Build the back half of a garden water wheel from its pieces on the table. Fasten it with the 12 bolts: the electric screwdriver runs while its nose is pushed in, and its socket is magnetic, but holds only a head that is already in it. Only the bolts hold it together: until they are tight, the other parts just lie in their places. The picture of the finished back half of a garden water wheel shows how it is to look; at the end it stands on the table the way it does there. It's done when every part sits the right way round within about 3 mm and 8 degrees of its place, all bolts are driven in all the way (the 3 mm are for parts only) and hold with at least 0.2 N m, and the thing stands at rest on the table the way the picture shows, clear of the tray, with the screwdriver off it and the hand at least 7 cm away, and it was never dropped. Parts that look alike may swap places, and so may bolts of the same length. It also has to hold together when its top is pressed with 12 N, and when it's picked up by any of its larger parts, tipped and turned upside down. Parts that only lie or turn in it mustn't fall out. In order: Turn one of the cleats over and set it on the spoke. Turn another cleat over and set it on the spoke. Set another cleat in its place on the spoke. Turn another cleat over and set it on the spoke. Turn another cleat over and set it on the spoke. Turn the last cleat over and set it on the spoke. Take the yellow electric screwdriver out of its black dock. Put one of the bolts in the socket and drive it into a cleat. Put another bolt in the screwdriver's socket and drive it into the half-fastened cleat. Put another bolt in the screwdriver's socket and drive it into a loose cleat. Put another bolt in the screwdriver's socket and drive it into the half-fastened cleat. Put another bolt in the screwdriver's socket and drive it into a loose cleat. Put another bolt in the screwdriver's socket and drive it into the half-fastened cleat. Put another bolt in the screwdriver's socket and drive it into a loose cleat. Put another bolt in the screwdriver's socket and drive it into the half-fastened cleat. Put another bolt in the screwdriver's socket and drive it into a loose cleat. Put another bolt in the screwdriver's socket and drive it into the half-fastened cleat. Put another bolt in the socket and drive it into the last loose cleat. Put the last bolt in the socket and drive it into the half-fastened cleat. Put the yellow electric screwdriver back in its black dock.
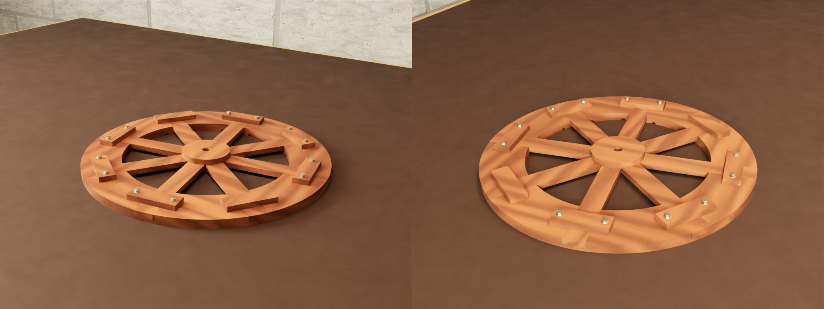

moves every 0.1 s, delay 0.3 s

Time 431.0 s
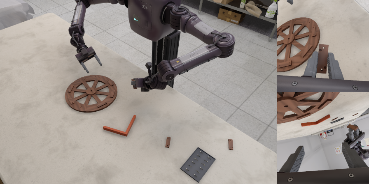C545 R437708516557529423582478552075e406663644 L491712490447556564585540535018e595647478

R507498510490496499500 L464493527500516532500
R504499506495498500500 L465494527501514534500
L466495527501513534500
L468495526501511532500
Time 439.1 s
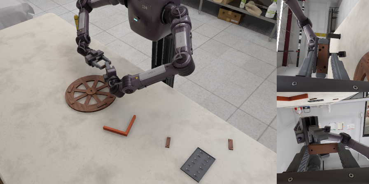C545 R452706518570500429571500570057e408670641 L453706519465500594500600500032e552665469

R497500506500500501500 L504499492
R494501510503500503500 L507499486
R491503512506500505500 L510499481500499498504
R486506510511500509500 L513500477499498492500
R483508507516500513500 L515501475499496485500
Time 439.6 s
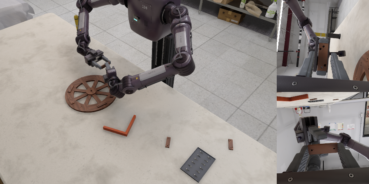C545 R451706519570501429571500570057e408670642 L453706518465500594500600500031e553665469

R480510503519500515500 L518502472499492476500
R478513501521501516500 L521504471499490468500
R479514501522501517500 L523504471499489465500
R479514502521501518500 L525503471499488463500
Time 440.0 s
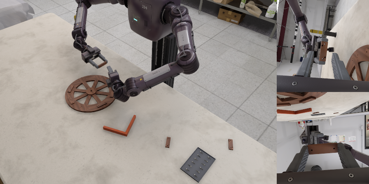C545 R444709524568526431572497570057e406661645 L459706506461507592517599500035e561659468

R479514503521501518500 L526504471499487463500
R477514504521502518500 L526504472500485464500
R476515503521502518500e493481463 L526504472500482465500e514484503
R476516503521502518500 L525504472500479467500
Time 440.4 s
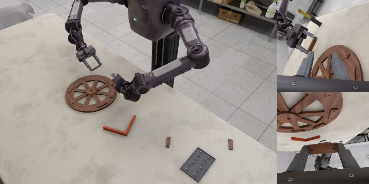C545 R434716524556562444574494567057e402654636 L469708493455531584565576507035e570650468

R476517503521503518500 L525505470500476470500
R476518503520503518500 L525506470500474471500
R476518503520503519500 L524507470500474471500
R476518504519503518500e509485449 L523507470499473471500
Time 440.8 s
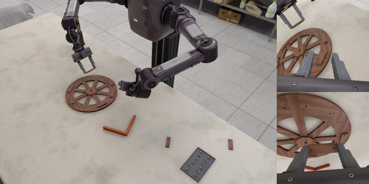C545 R423723525534588467578494563057e400646620 L480710480453554570588535532035e579645471

R481518503515502515500e511485455 L524507469499471473500
R487518503511501511500e512489463 L525506468499470476500e508497504
R493519503506501506500e510495475 L526509469499467480500
R497515502503501503500 L526511469498465483500
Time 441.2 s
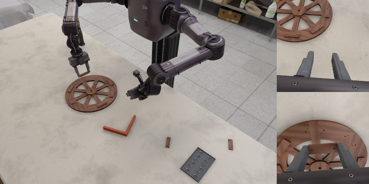C545 R412731526507600494582498558057e403640600 L491714466456574551574498567035e584642473

R499509501 L525510470497464484500e512499506
R500507502 L525511471497464485500
L525511470496464486500
L526511469496463488500
